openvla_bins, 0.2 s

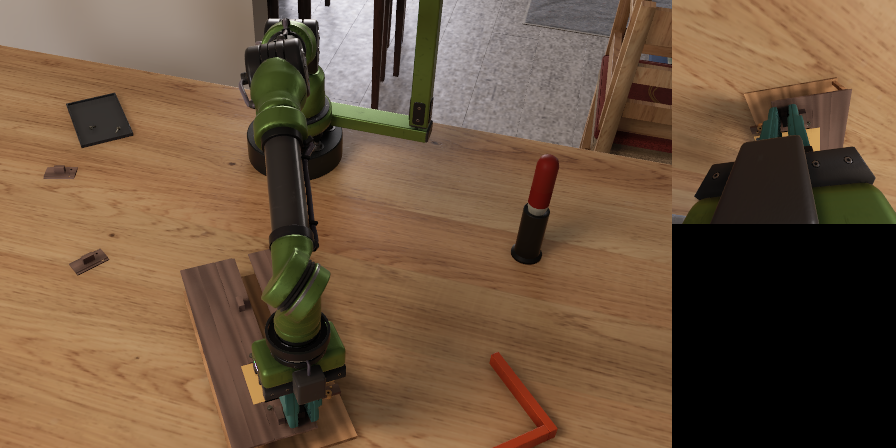R -42 222 928, -1 73 68, -94 23 -26, 15. Camera 856, 1 -74 -68

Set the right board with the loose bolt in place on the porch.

128 125 125 128 128 128 40
